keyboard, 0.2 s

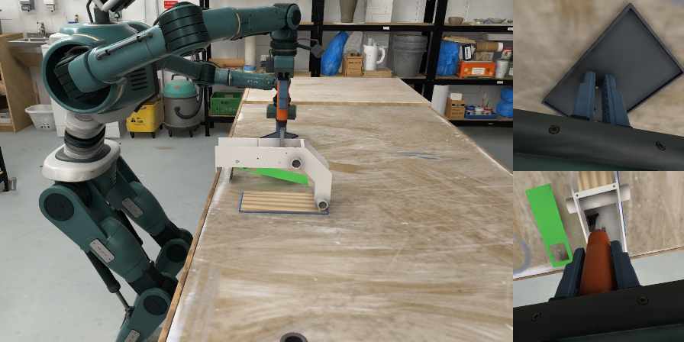R 68 273 1101, 0 100 -1, -4 -1 -100, 29. L 99 543 1650, 0 100 0, -98 0 21, 10. Base. Camera 560, 0 39 92, 100 0 0

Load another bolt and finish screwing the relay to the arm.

R> x29 L> f1
